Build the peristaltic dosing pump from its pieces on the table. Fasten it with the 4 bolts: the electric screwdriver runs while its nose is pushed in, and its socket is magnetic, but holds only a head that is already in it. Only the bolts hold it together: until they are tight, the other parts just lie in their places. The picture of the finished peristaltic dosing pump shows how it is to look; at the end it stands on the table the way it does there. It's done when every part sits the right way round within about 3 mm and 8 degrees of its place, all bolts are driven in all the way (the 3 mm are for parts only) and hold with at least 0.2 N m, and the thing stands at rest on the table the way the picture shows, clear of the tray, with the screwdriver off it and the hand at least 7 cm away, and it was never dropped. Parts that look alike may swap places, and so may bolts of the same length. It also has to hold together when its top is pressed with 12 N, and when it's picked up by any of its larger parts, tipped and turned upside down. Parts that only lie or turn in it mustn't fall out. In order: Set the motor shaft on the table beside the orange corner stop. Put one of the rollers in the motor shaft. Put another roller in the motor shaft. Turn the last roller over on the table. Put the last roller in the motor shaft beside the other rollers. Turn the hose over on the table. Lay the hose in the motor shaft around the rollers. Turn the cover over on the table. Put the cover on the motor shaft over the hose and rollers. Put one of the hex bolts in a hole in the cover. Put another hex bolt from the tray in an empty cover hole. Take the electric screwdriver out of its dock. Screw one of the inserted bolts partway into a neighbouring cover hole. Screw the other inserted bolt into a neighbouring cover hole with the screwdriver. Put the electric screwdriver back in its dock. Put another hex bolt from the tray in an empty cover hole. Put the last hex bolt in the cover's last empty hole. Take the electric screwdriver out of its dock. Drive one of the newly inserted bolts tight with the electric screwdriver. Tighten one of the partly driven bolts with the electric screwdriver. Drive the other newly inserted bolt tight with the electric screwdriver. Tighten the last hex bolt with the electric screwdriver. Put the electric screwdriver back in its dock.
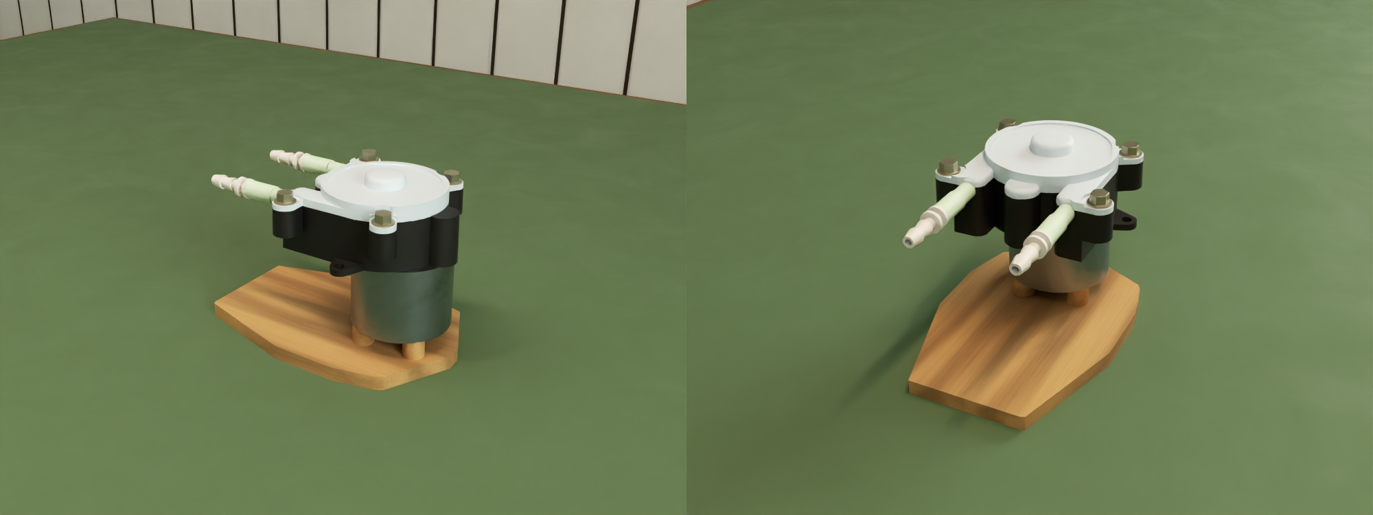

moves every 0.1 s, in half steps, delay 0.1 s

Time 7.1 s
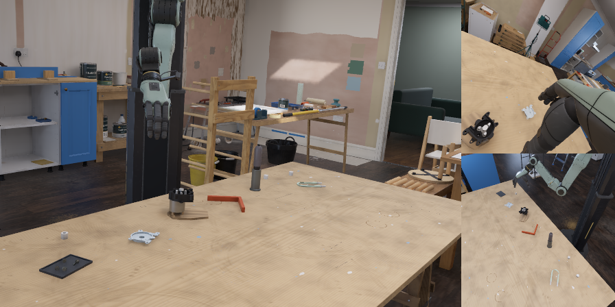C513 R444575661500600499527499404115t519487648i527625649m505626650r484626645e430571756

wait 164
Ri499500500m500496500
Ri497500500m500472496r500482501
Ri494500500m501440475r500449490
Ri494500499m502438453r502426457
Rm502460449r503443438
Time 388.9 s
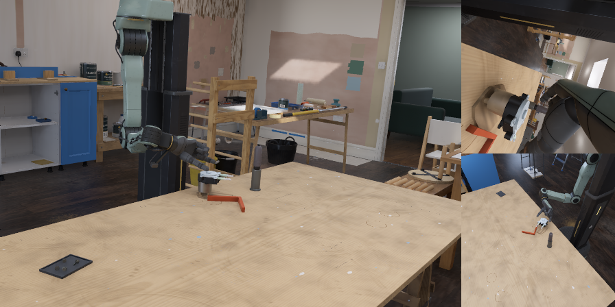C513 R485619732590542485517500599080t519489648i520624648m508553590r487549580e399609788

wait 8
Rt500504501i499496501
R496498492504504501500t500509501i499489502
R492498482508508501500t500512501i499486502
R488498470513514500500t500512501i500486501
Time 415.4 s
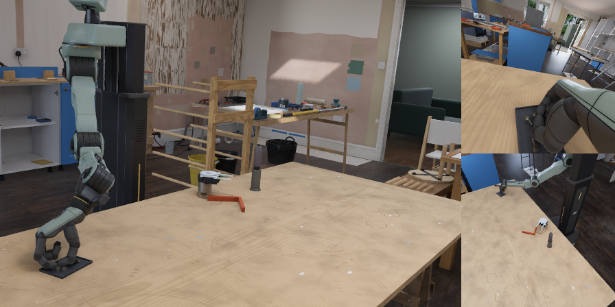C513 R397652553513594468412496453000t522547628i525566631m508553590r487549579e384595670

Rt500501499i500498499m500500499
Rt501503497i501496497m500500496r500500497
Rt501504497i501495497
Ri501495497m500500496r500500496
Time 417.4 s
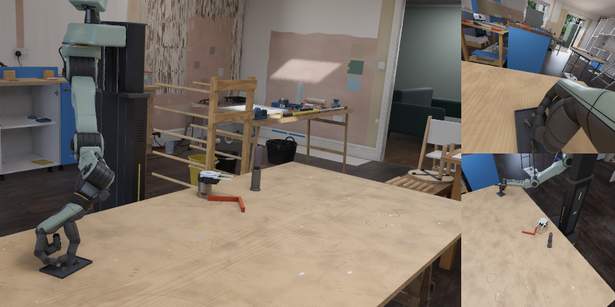C513 R397649554513594468412496453000t522548628i525565630m508554576r487552568e384596670

hold
hold
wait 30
R500498500500498500500t501505497
R505488510501496498500
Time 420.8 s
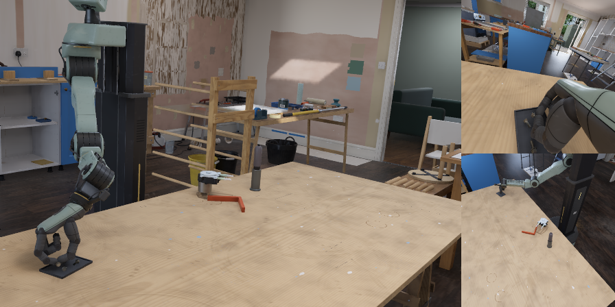C513 R397649554513594468412496453000t522548628i525565630m508554576r487552568e384596670

R509480521500494496500
R518482537498490493500
R524488550499484491500
R527492559500482489500t501505498
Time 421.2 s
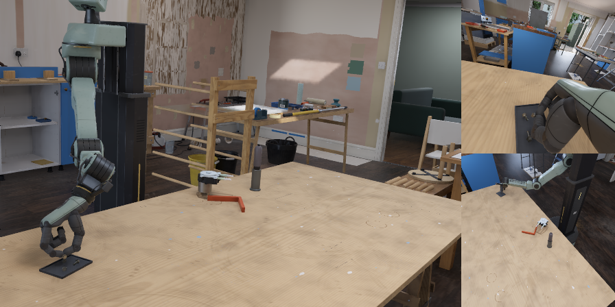C513 R400645560519593468415499447000t522548628i525565630m508554576r487552568e382603675

R531494565500480487500
R534494570499478487500
R534492575499476485500
R537492580499474485500
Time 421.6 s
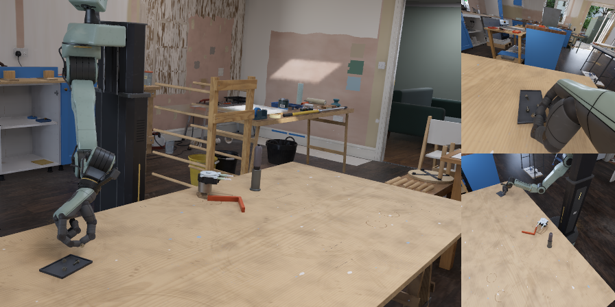C513 R407643575532590471425506434000t522548628i525565630m508554576r487552568e379616688

R538492580499474485500
R538492582502474484500
R538492582502474484500
R540492581500474483500
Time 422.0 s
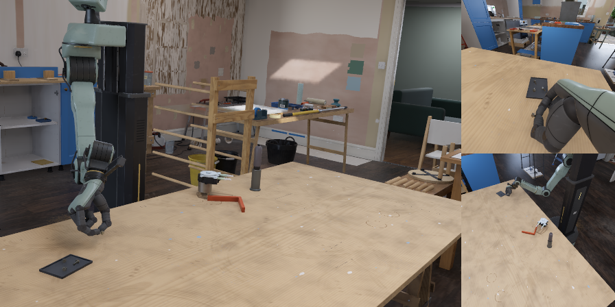C513 R415641593547586478440513421000t522548628i525565630m508554576r487552568e374626701

R542492582500474483500
R542492584500474483500
R542492584500474483500
R538492580500474483500
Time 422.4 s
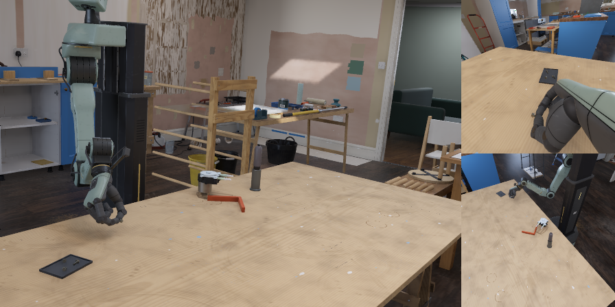C513 R425639612560579487457518411000t522548628i525565630m508554576r487552568e370632714

R538492580500474483500
R540492581499472485500
R542490582499472485500
R542490582500474483500
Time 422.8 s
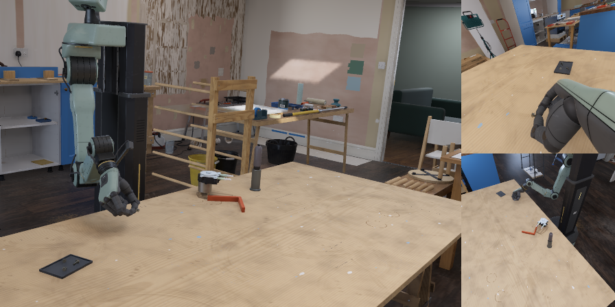C513 R434636630570572499478521405000t522548628i525565630m508554576r487552568e366636725

R540492581502474484500
R540492581502474484500t501505497
R542492584500474483500
R543492584500474483500
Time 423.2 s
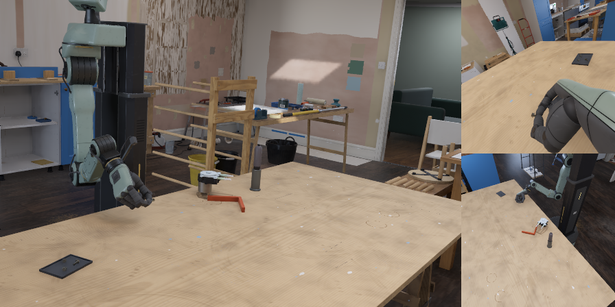C513 R443634649576563513499522402000t522548628i525565630m508554576r487552568e362638735

R542492584500474483500
R538492580500474483500
R537492580500474483500
R537492578500474483500
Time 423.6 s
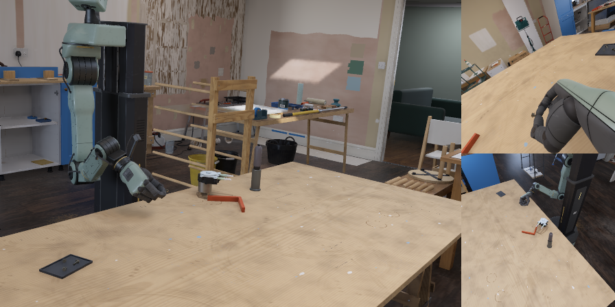C513 R451632667579554527520520404000t523548628i525565630m508554576r487552568e358639743

R541492579500474483500
R542492577500474483500
R542490577500474483500
R543490580500474483500
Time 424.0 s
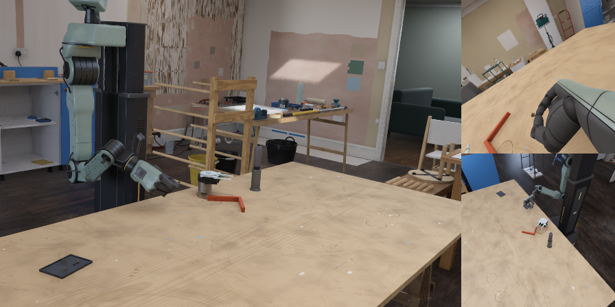C513 R460629685579545542540515410000t523548628i525565630m508554576r487552568e354640749

R542490582499474485500
R542490582499474485500
R540490581500474483500i501495498
R537492578502474484500
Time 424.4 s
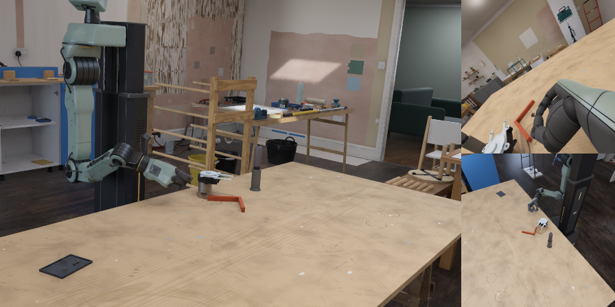C513 R469627704573537557558508419000t523548628i525565630m508554576r487552568e352639751

R535494573501476485500
R532494563500480487500
R525494548499486491500
R517496534500490494500
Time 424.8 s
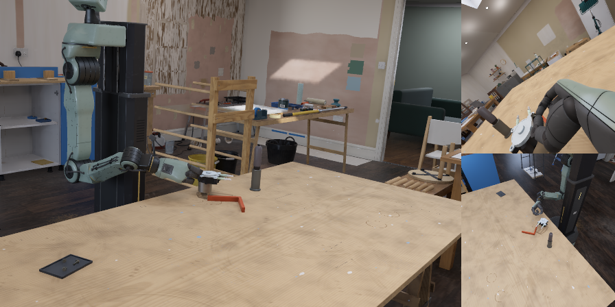C513 R476625720566530568571502430000t523547628i525565630m508554576r487552568e352639751

R508498518501494496500
hold
hold
hold
hold
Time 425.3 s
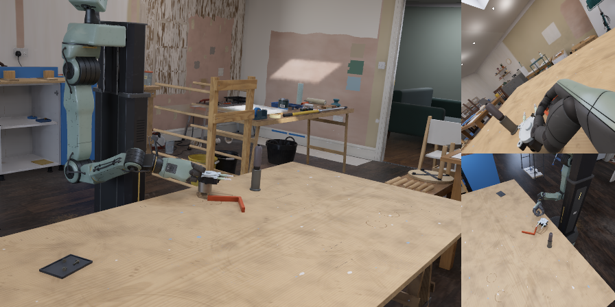C513 R477624723564529571574500433000t523547628i525565630m508554576r487552568e352639750

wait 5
R503504503
R509512510
R512520515
R508524512
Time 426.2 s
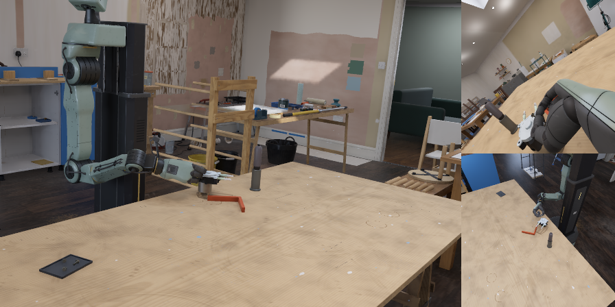C513 R479626724564529571574500433000t523547628i525565630m508554576r487552568e352639750

R504522506
hold
hold
R500500500
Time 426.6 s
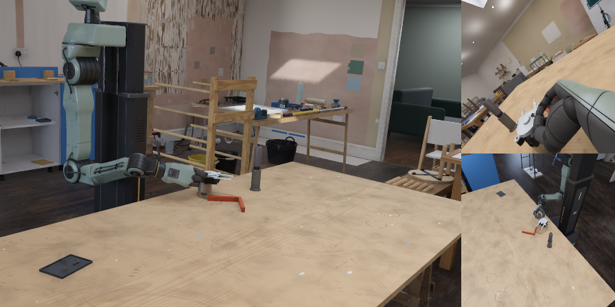C513 R480630725565529571574500433000t523547628i525565630m508554576r487552568e351639751

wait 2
R500500500
R502502501
hold
R500502500
R500502500
hold
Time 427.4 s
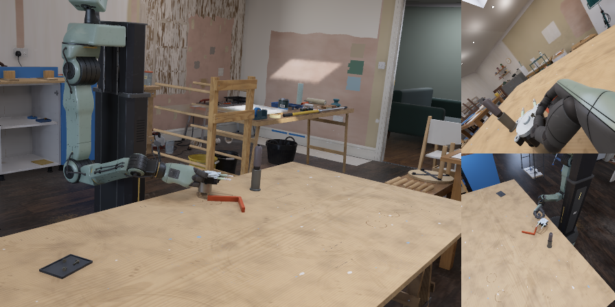C513 R480630726564529571574500433000t523547628i525565630m508554576r487552568e351639751

R500500500
hold
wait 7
R502498501
R502496501
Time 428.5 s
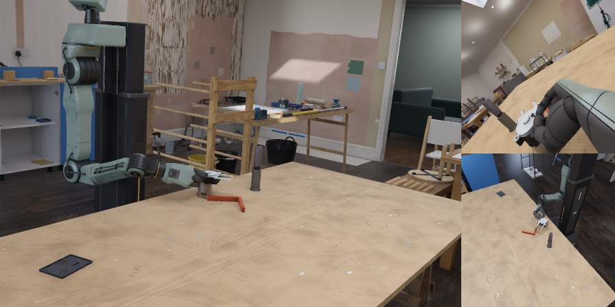C513 R480630725564529571574500433000t523547628i525565631m508554576r487552568e351639751

hold
R496500500
hold
hold
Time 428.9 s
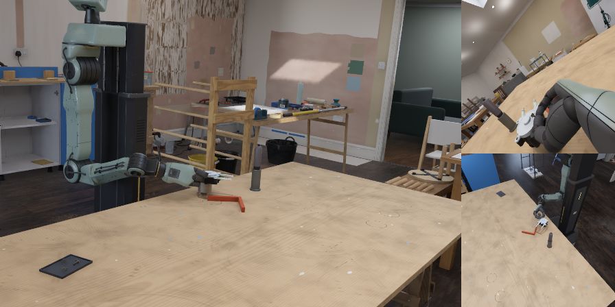C513 R480630726564529571574500433000t523547628i525565631m508554576r487552568e351639751

R500502500
R500504500
hold
hold
